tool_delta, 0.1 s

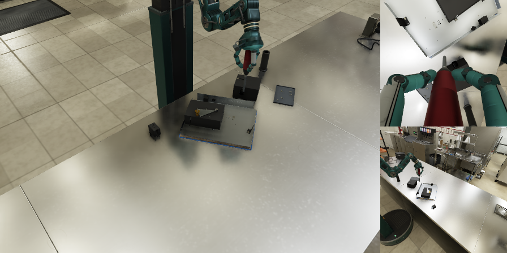R 243 696 1094, 1 100 -1, -21 2 98, 28, tips 0 -22 152, 21 12 151, -19 11 152. Base. Camera 932, 0 69 72, 100 0 0

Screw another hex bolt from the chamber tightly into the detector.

R492549495499501497485t500527485i473475479m526478481 B500500500
